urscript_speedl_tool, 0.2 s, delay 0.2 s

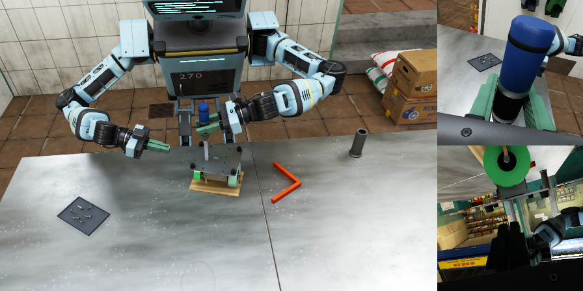R -198 795 860, 96 25 -13, 14 -3 99, 3. L -77 687 839, -96 25 -10, -11 0 99, 31. Base. Camera 948, -2 67 74, 100 3 0

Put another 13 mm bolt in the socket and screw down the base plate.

speedl(in_tool([-0.002, 0.002, 0.009, -0.03, 0.01, 0.00]), a=5) # right
rq_move(255) # right
speedl(in_tool([-0.002, 0.004, -0.001, 0.00, 0.00, 0.00]), a=5) # left
rq_move(254) # left
set_base([0.000, 0.000, 0.00])
